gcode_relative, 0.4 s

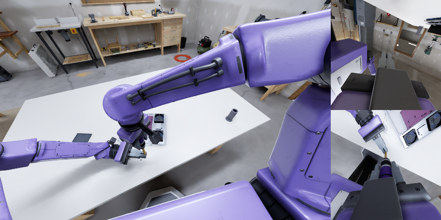R 326 33 264, 0 0 -100, 77 -64 0, 32. L 329 42 114, -33 -95 -1, 95 -33 0, 3. Base. Camera 126 -17 654, 64 -15 -75, -22 -97 0

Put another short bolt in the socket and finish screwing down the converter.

T1 G91 G1 X0.0 Y0.0 Z0.0 A0.0 B0.0 C0.0 S0.1
T2 G91 G1 X-0.1 Y-0.6 Z-6.4 A-0.2 B0.2 C0.0 S5.5
